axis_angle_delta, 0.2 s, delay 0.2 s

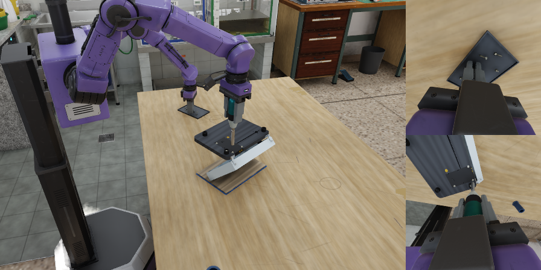R 470 -443 317, -4 0 -100, 17 -98 -1, 35. L 576 164 15, 0 1 -100, 62 78 1, 7. Base. Camera 7 -1210 827, 35 76 -55, 90 -43 -1

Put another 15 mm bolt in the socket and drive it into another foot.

right position: 0.0 0.0 0.1; rotation: -0.15 -0.68 0.72 0.1; gripper: 0.1
left position: 0.0 0.0 0.0; gripper: 0.0
base: 0.0 0.0 0.0
